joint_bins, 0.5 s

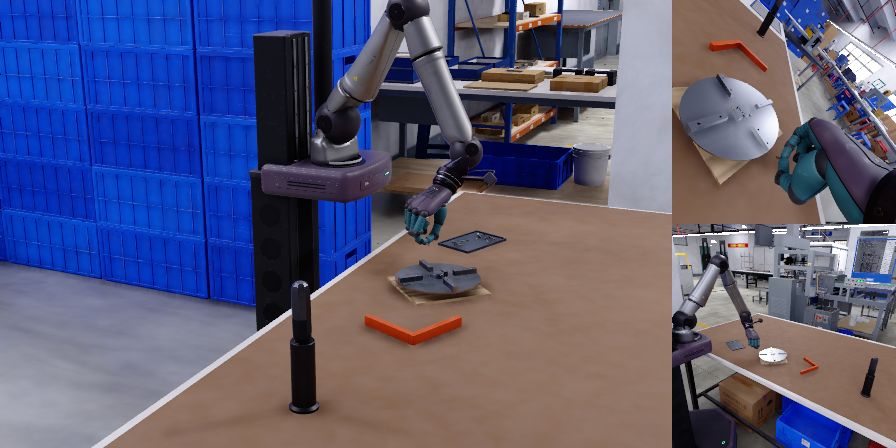R joints 14 38 3 116 124 -57 -36, 374 -201 59, -11 -9 -99, -36 -92 13, 0, tips 18 40 106, 19 53 108, 7 43 71, -10 40 63, -21 39 57. Torso joints 631. Base. Camera 1053 -1987 682, -43 86 -29, 89 45 -1

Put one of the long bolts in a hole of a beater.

132 146 129 90 118 95 55 0 128 128 128 128 128 128 128 128 128 128 128 128 128 128 128 128 128 128 128
